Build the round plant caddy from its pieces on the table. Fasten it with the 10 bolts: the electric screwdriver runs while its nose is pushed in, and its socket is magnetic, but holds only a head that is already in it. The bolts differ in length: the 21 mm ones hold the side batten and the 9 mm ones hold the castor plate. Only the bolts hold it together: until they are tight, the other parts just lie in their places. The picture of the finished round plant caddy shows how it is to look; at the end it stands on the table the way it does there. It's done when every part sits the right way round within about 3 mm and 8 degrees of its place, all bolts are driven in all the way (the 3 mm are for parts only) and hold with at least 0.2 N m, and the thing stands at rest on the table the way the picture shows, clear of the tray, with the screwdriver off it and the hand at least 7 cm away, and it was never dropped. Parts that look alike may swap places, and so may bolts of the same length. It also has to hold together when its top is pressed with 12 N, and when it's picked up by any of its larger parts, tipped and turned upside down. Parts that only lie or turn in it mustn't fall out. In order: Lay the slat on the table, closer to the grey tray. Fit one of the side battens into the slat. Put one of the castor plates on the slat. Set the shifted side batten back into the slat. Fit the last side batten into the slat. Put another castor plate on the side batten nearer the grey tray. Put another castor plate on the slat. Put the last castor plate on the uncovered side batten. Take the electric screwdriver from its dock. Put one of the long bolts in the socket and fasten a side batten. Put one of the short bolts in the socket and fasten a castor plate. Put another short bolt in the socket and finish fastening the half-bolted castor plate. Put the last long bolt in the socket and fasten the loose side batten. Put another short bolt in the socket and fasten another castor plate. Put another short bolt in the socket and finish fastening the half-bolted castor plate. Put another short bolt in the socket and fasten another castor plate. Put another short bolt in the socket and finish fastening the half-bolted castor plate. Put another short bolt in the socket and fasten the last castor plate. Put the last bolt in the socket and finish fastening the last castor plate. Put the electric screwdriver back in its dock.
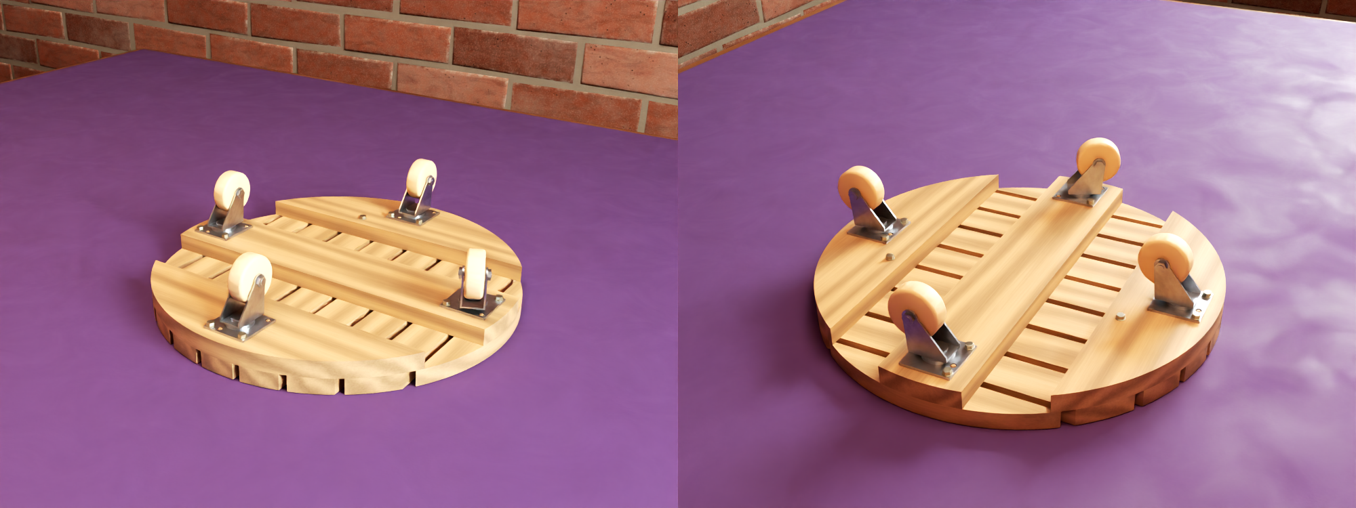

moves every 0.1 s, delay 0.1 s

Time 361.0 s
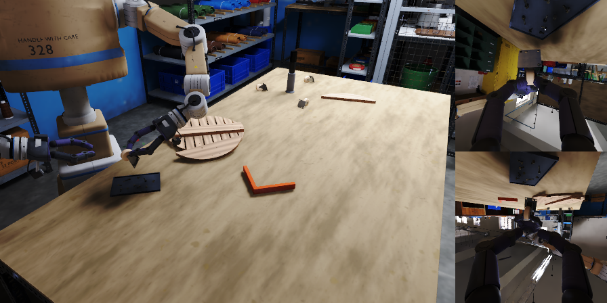C531 R404613444585527544454500589015t500481643i500514642e298563446 L426618454417533456552517416007t500511645i500487646e468559539

R500499502500500499500 L480484498483508508500
L487488499488505505500
L491492500493503503500
L495495501497501502500
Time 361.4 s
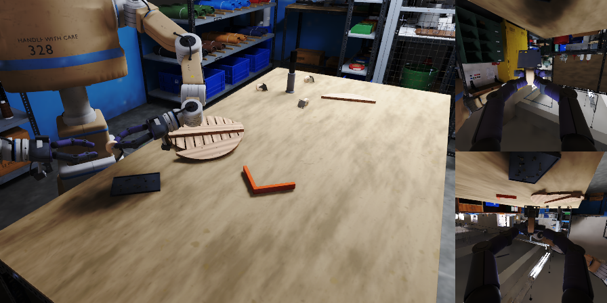C531 R405613444586526545453501588042t500470646i500529647e300565447 L419611453410515459541502409007t500511645i500487646e464566537

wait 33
Li500531482
hold
hold
hold
hold
hold
hold
hold
hold
hold
hold
hold
hold
hold
hold
R501500503
R504501504500501500500
